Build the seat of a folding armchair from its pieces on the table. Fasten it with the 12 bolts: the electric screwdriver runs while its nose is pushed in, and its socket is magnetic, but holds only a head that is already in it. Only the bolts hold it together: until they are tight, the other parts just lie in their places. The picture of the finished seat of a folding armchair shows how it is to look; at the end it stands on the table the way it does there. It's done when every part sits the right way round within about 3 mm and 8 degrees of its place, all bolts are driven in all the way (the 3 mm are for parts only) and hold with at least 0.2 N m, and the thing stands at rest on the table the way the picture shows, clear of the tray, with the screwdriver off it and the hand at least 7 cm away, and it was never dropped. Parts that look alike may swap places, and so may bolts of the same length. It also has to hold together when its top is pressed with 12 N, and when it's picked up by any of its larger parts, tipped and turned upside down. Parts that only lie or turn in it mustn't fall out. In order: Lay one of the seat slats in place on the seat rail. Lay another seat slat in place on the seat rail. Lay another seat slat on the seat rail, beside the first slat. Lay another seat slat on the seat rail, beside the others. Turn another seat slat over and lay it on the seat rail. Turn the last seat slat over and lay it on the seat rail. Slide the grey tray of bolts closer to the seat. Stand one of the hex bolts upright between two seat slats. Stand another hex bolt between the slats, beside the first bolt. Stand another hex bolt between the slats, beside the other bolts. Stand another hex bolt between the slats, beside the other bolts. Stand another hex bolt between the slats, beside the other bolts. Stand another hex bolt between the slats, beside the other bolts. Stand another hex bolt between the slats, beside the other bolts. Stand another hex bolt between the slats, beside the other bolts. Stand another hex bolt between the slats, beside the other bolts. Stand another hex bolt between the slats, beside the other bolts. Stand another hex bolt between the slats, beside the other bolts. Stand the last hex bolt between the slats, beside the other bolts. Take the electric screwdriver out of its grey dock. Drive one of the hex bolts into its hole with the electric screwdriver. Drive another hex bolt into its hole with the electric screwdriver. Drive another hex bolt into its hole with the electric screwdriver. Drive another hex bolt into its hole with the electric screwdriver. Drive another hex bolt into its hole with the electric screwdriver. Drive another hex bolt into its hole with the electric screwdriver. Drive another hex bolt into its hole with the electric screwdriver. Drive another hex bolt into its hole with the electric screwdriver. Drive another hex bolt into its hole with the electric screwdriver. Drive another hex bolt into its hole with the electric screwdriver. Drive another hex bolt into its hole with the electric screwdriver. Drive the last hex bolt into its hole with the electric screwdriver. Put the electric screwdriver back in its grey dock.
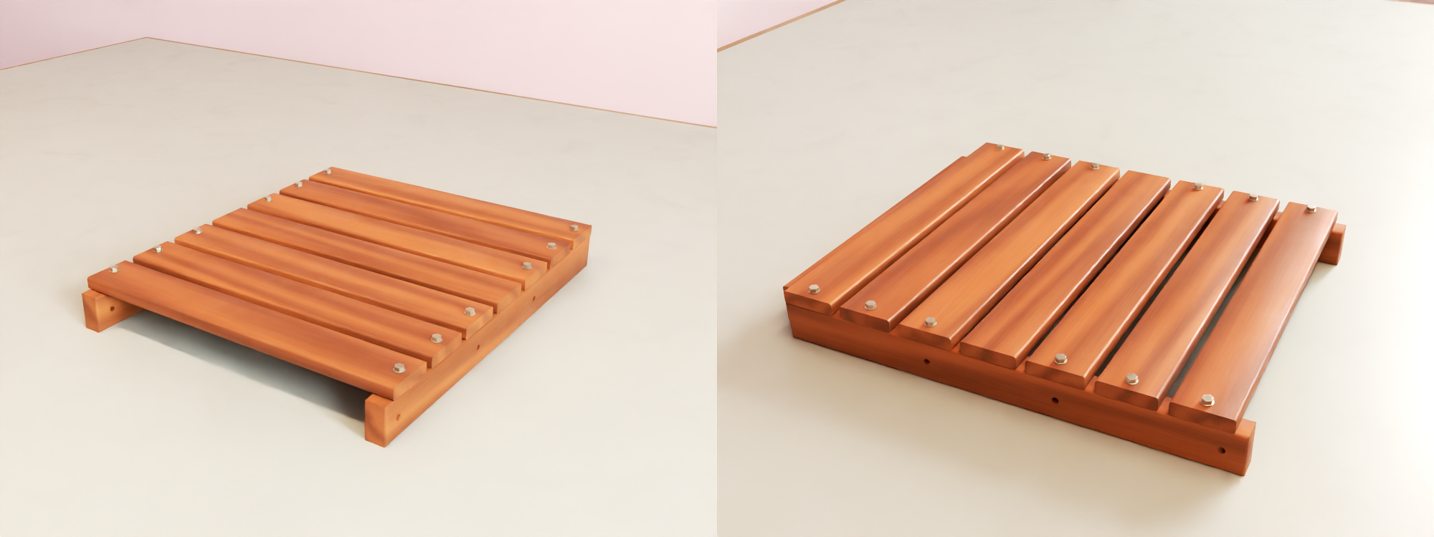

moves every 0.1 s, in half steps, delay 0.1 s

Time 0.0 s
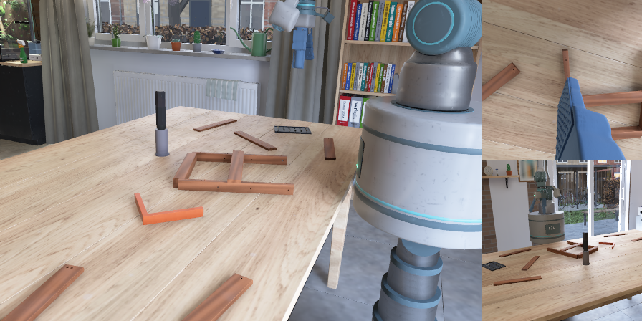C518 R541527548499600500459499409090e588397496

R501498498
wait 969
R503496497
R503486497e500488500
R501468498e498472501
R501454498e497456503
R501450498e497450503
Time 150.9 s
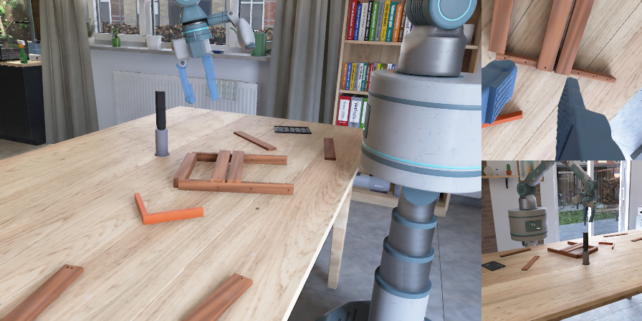C518 R479544495524597500597476496041e536422500

B507559500
B507563500
B508566500
B508568500
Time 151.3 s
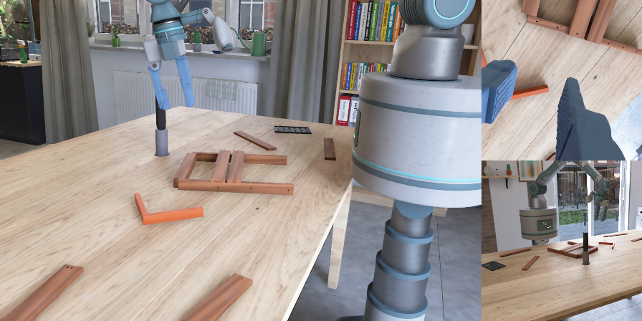C518 R466544472524597500597476496041e523422477

B508570500
B508572500
B509573500
B509573500
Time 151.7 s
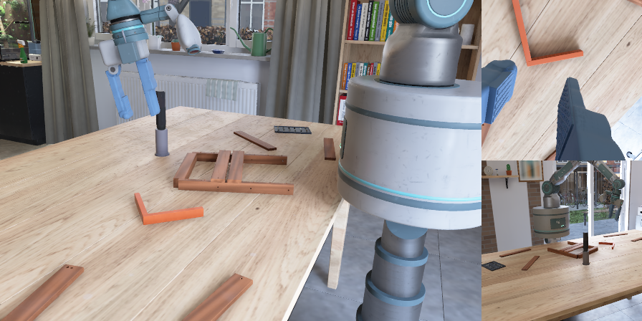C518 R451544445524597500597476496041e507422450

B509573500
B508572500
B508571500
B508569500
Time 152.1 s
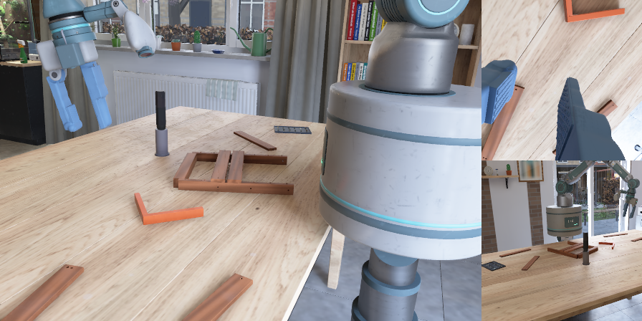C518 R435544418524597500597476496041e491422423

B508567500
B508564500
B507560500
B507556500
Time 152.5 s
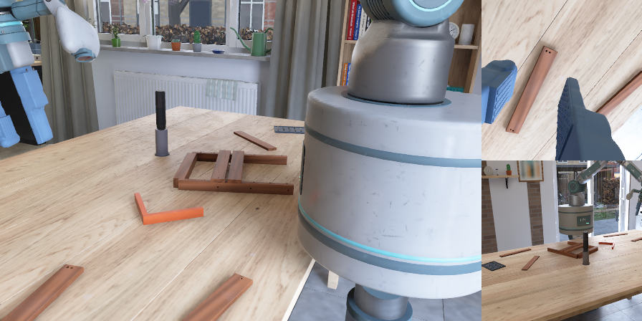C518 R420544393524597500597476496041e477422399

B506552499
B506548499
B505543500
B504537500
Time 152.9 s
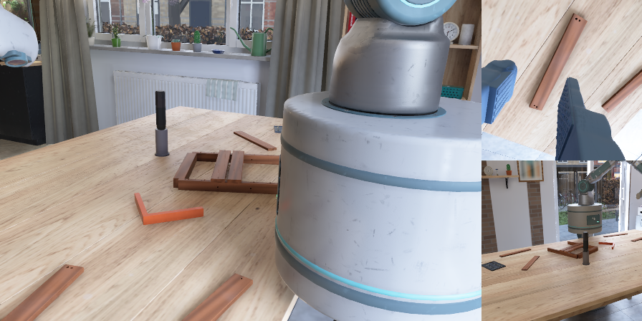C518 R409544374524597500597476496041e466421380

B503531500
B503525500
B503519500
B502513500
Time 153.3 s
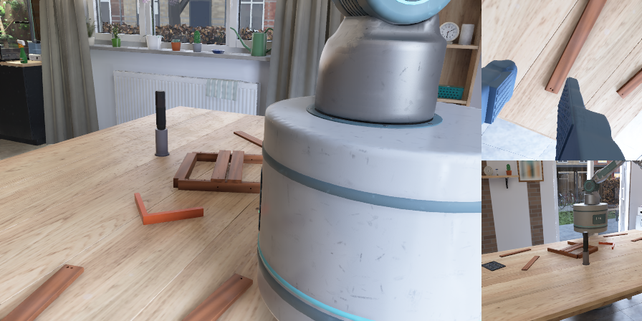C518 R402544363524597500597476496041e461421371

B501507500
hold
hold
hold
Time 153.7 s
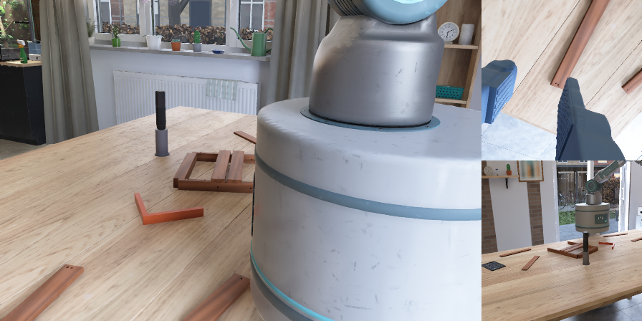C518 R401544361524597500597476496041e460421369

hold
hold
hold
hold
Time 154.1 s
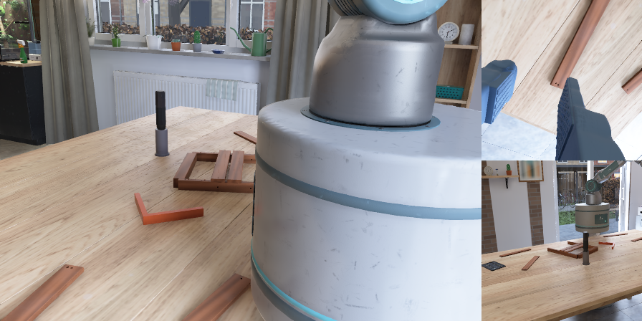C518 R401544361524597500597476496041e460422369

hold
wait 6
R500500506502506501500
R495504511501512502508
R488512522503524505500
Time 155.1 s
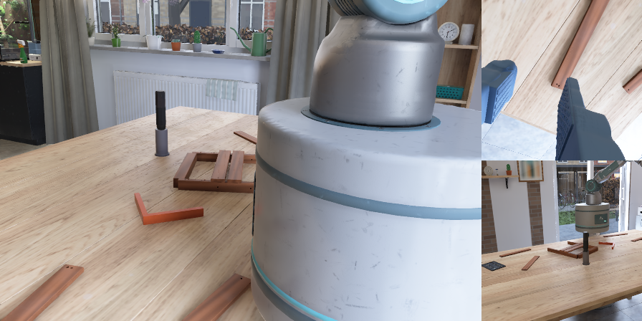C518 R400544362523597500597477491041e459422370

R483518531507536506500
R476524541509550507500
R472528550510560509500
R470530556509564511500
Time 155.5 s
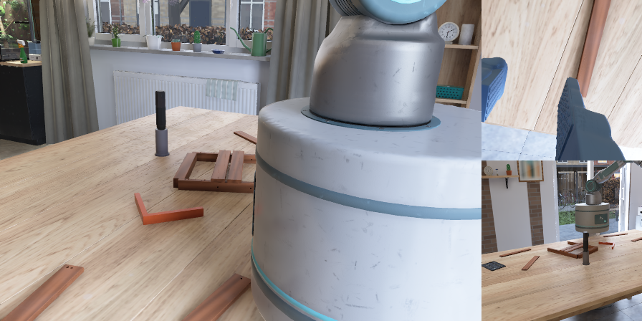C518 R395550370519598498588482456049e456426374

R468532556509566511500
R469532554508568510500
R469532554506568510500
R468530556504566509500
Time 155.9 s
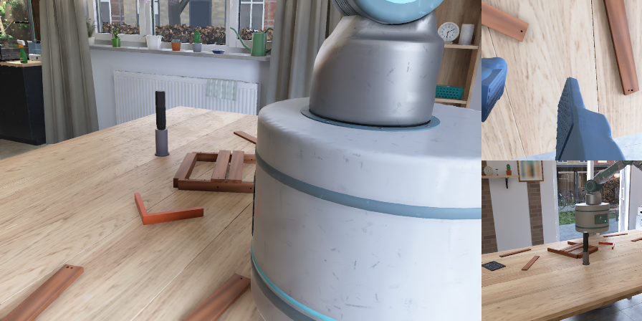C518 R387558382511599496556491418049e453432382

R468532556504566509500
R466532555504568509500
R467534553502568509500
R467532553500566508500
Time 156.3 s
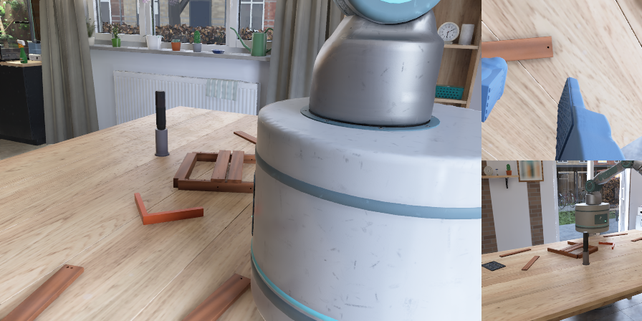C518 R379565394503600494508494401049e450439389

R468532556498566508500
R468532556498568508500
R468534556496568507500
R469534552496566507500
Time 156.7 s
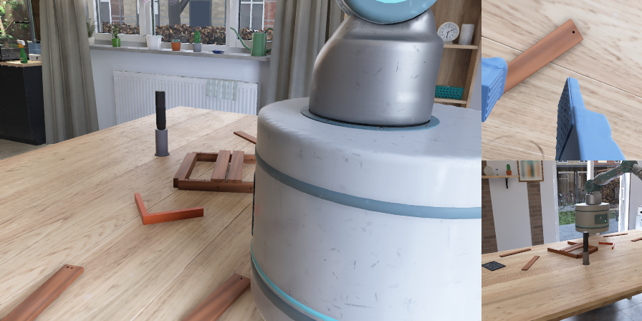C518 R372573406496600492458491409049e447448397

R469534552496566507500
R471536546494560507500
R475540539494550507500
R482542528496536505500
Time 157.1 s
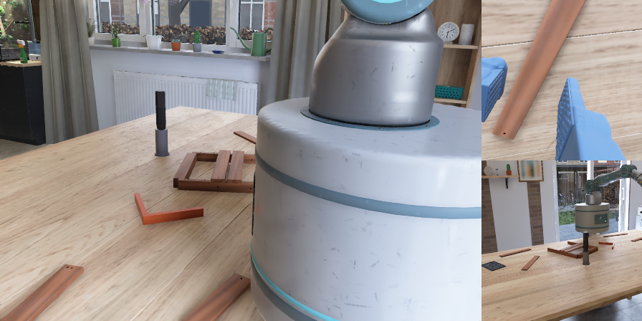C518 R365582416489599491424486437049e445459403

R488542520497524503500
R495538509499512502500
R501532502499504502500
R502522499
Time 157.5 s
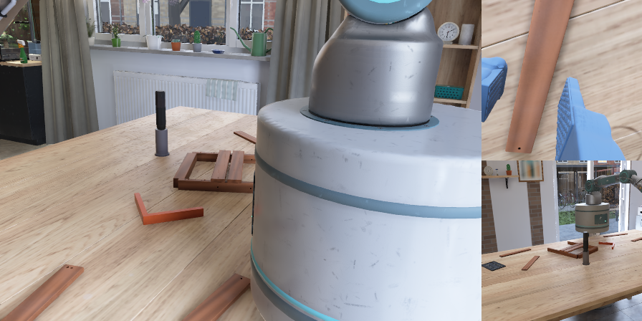C518 R363591419487599491417484447049e444468405

R502514501
hold
R502498501
hold
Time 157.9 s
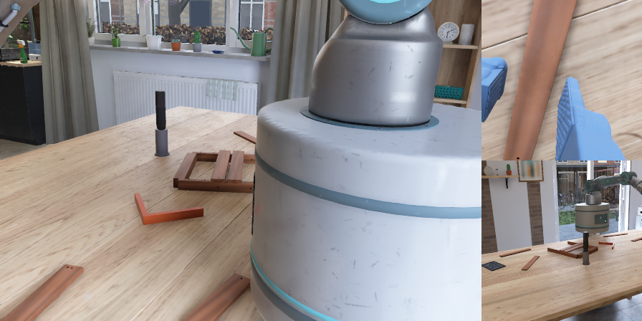C518 R363593419486599491417484447049e444469405

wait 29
R502498499500500500492
R502500499
R504502499500498500500
R507506498
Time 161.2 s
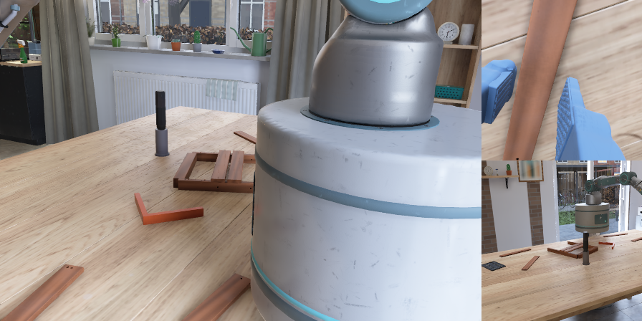C518 R363593419487599491417484446041e444470405

R507506498
R506506500
R506506500
R506506500
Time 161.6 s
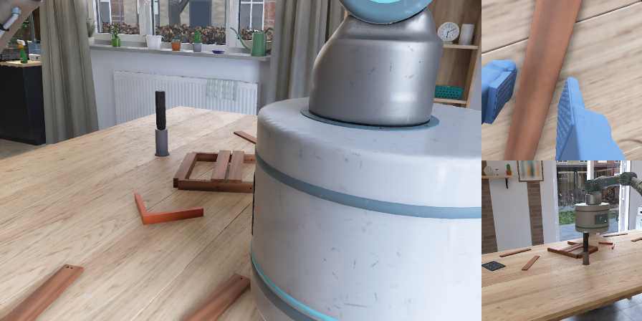C518 R364595419487599491417484446041e444471405

R506506502
R506506502
R504506499
R502506499
